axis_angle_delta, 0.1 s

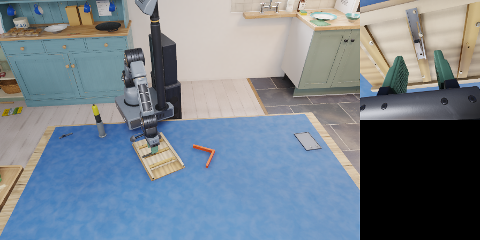R 122 439 65, 0 0 -100, 0 -100 0, 44. Base. Camera 454 1475 1085, -35 -71 -61, -89 46 -3

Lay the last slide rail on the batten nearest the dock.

position: 0.0 0.0 0.0; rotation: 0.09 0.97 -0.22 0.1; gripper: 5.6
